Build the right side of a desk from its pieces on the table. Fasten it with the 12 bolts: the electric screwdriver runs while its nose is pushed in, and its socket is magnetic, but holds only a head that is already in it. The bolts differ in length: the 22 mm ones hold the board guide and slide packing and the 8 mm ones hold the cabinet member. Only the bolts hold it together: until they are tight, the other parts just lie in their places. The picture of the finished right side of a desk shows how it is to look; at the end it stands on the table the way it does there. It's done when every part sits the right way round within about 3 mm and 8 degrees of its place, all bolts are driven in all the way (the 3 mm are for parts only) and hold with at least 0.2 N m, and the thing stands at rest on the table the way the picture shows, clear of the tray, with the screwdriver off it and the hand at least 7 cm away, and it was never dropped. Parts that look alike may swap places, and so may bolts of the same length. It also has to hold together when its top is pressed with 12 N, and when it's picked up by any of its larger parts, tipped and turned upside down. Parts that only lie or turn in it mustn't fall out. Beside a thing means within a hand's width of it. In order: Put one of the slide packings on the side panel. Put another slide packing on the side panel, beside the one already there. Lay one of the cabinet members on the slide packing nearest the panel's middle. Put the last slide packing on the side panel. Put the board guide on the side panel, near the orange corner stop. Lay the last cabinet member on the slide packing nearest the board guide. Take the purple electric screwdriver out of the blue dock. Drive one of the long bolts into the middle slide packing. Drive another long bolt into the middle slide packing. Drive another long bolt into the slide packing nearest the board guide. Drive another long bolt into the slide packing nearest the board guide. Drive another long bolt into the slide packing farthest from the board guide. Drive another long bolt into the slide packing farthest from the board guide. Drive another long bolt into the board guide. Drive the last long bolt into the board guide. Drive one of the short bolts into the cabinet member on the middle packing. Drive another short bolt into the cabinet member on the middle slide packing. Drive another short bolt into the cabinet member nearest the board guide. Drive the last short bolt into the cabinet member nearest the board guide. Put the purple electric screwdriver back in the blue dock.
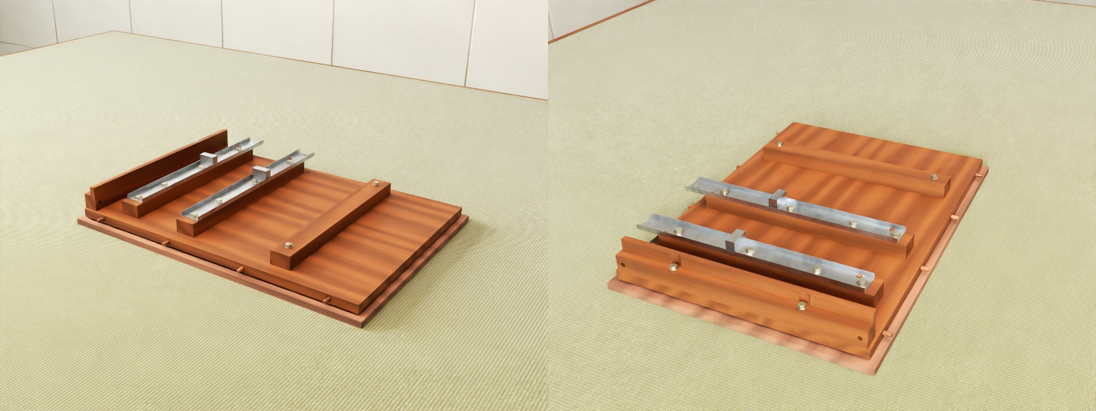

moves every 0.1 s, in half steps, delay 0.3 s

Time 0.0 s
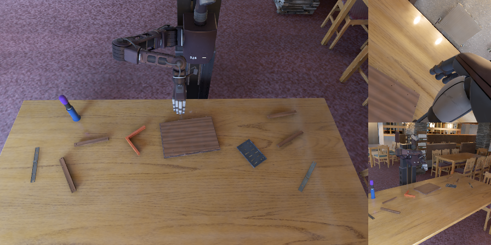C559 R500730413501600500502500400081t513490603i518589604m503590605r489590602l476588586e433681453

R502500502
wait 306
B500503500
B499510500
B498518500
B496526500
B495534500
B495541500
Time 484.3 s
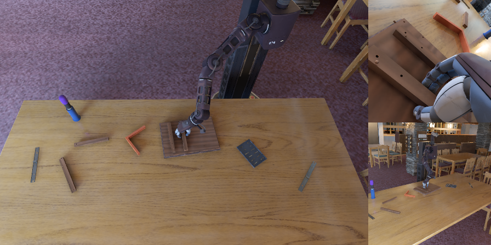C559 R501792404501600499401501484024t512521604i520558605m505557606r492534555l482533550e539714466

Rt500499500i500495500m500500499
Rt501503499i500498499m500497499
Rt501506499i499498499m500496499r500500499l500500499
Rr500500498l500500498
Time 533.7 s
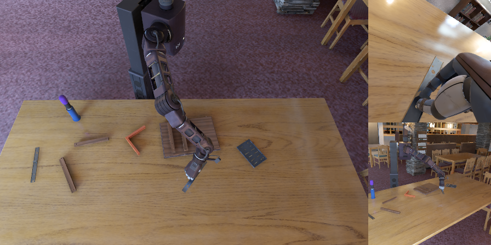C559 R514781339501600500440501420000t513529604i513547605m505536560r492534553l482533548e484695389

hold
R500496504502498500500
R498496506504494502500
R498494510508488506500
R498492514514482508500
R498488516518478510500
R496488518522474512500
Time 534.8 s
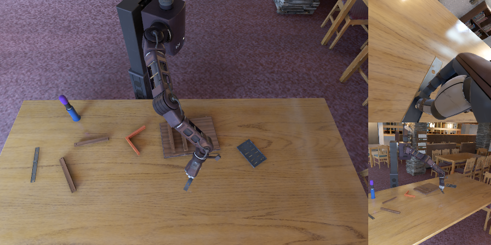C559 R513779343492599514456509411000t513529604i513547605m505536560r492534553l482533548e482692388

R498488522524468514500
R498488522524468512500
R496488522524468512500
R496486522524468510500
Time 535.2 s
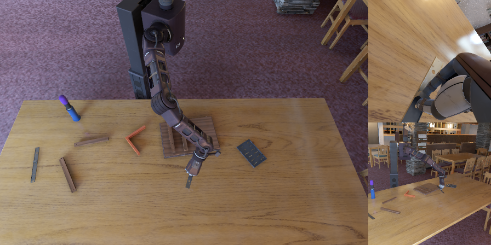C559 R513777347479594526473520406000t513529604i513547605m505536560r492534553l482533548e481690387

R496484524524468508500
R496484524524468508500
R496484524522468508500
R498484522522468506500
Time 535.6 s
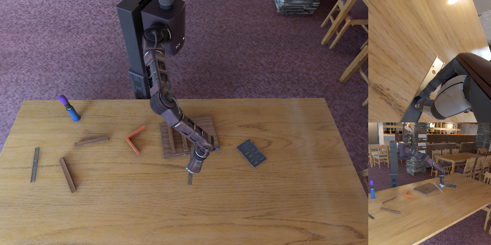C559 R512775351465587535492535406000t513530604i513548605m505536560r492534553l482533548e480689387

R498484524522468506500
R496484524524468506500
R496484524524466506500
R496486524524466506500
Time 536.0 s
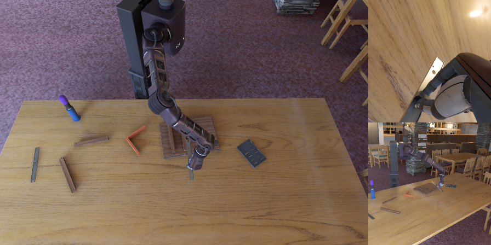C559 R511772356452579539512550414000t513530604i513548605m505536560r492534553l482533548e478688386

R496486524522466504500
R496488524522466504500
R496488526522466502500
R498492526524466500500e498492498
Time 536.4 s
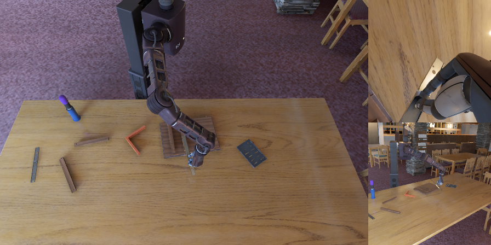C559 R510769360441571539527562426000t513530604i513548605m505536560r492534553l482533548e477687386

R496492524522466500500
R496492524520468500500
R496492526520468500500
R496492526522468498500
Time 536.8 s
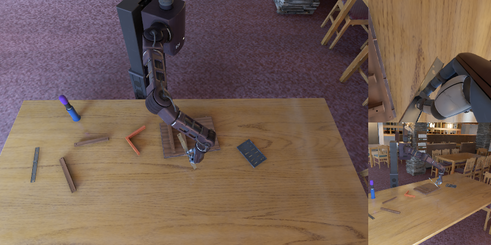C559 R509767364432565534542572445000t513530604i513548605m505536560r492534553l482533548e476686386

R494494526522466498500
R494494526522466498500
R496494526522464498500
R496496526522464498500
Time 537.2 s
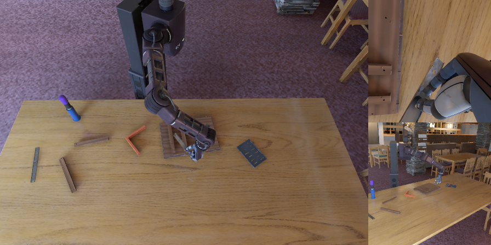C559 R508766369426561527552578466000t513530604i513548605m505536560r492534553l482533548e474685386

R496500528522466496500
R496502528522466494500
R494504526522466492500
R494506526520466492500
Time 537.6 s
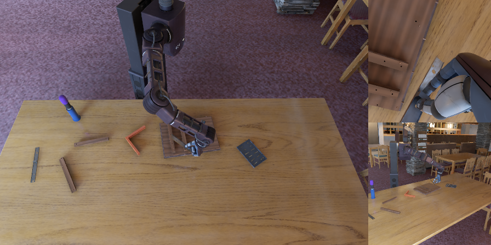C559 R507765373421559517559580492000t513530604i513548605m505536560r492534553l482533548e473686386

R492506526520466492500
R494504526520468492500
R494504526520468490500e494498500
R494504526520466490500
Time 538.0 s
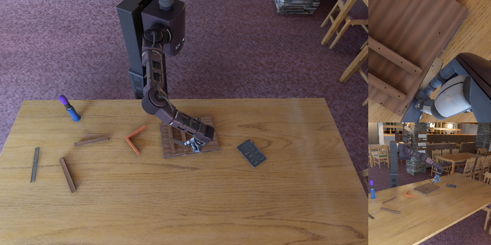C559 R506767378422562507562577517000t513530604i513548605m505536560r492534553l482533548e472687386

R492506526520466490500
R492508526520466490500
R492510524518466488500
R492510526518466486500
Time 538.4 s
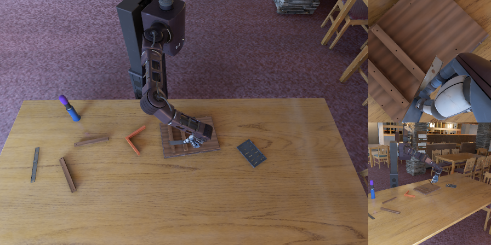C559 R505768382425566498560569541000t513530604i513548605m505536560r492534553l482533548e470687386

R492512526518466484500
R494512526520468484500
R492512526518468484500
R494512524518470484500
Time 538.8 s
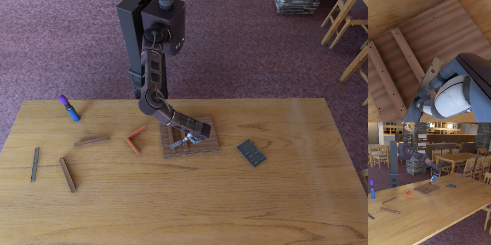C559 R504770387433573490553557563000t513530604i513548605m505536560r492534553l482533548e468688386

R492512524518468484500
R492514524518468484500
R492514526518466484500
R492512526516468482500
